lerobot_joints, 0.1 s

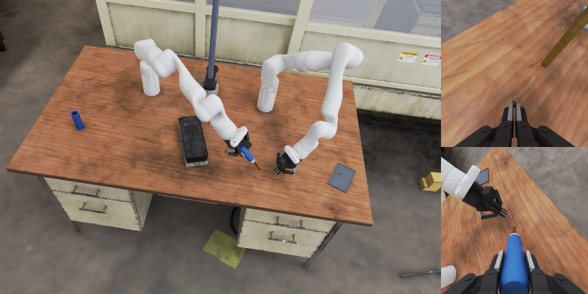R joints 32 64 -25 26 -6 78 15, 569 232 982, -13 49 -86, 79 -47 -39, 30. L joints -52 53 -38 99 2 38 70, 526 415 808, 15 -45 -88, -73 -65 21, 2. Camera 1488 197 2151, -62 -4 -79, -14 99 5
{"right_j1.pos": 31.8, "right_j2.pos": 63.7, "right_j3.pos": -24.6, "right_j4.pos": 26.4, "right_j5.pos": -5.9, "right_j6.pos": 78.2, "right_j7.pos": 15.1, "right_grip.pos": 35, "left_j1.pos": -51.9, "left_j2.pos": 53.2, "left_j3.pos": -38.3, "left_j4.pos": 99.4, "left_j5.pos": 1.8, "left_j6.pos": 37.9, "left_j7.pos": 69.6, "left_grip.pos": 2}

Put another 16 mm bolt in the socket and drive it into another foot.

{"right_j1.pos": 31.7, "right_j2.pos": 63.6, "right_j3.pos": -24.6, "right_j4.pos": 26.4, "right_j5.pos": -6.0, "right_j6.pos": 78.2, "right_j7.pos": 15.1, "right_grip.pos": 0, "left_j1.pos": -51.6, "left_j2.pos": 55.3, "left_j3.pos": -42.4, "left_j4.pos": 99.8, "left_j5.pos": 6.2, "left_j6.pos": 37.2, "left_j7.pos": 78.5, "left_grip.pos": 1}
